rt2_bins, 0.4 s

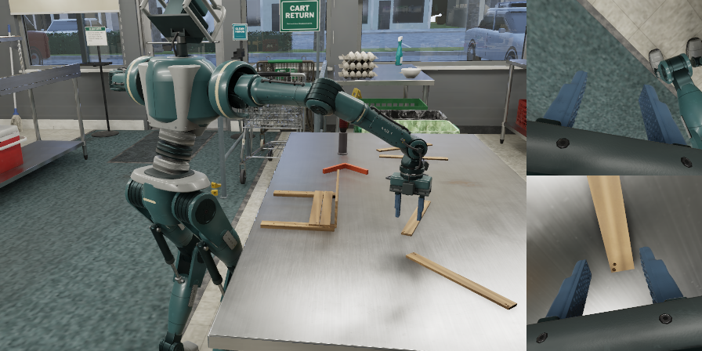R 219 -732 54, 0 0 -100, 20 -98 0, 52. L 375 335 154, 0 0 -100, -50 -87 0, 56. Base. Camera -1087 -1231 631, 74 60 -32, 62 -78 -2

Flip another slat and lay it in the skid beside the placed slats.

0 163 131 109 128 128 124 149 128 128 128 128 128 128 126 128 128 128
